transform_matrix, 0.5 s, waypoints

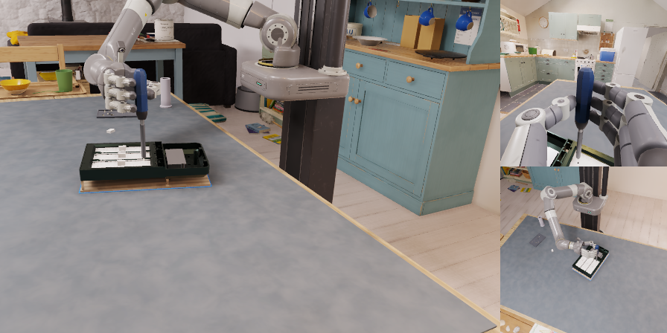R 589 313 226, -15 99 -2, 99 15 3, 21, tips 0 -24 175, 30 22 178, 0 21 178, -30 20 178. Base. Camera 809 1403 490, -40 -84 -37, -91 41 5
matrix: -0.029 0.988 -0.152 0.589 0.012 0.152 0.988 0.313 0.999 0.027 -0.016 0.226; gripper: 0.021; thumb: 0.000 -0.024 0.175; index: 0.030 0.022 0.178; middle: 0.000 0.021 0.178; ring: -0.030 0.020 0.178
base: 0.000 0.000 0.000

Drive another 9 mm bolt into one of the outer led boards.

matrix: -0.030 0.988 -0.152 0.590 0.012 0.152 0.988 0.311 0.999 0.028 -0.016 0.220; gripper: 0.007; thumb: 0.000 -0.005 0.168; index: 0.030 0.012 0.175; middle: 0.000 0.012 0.175; ring: -0.030 0.008 0.173
base: 0.000 0.000 -0.001
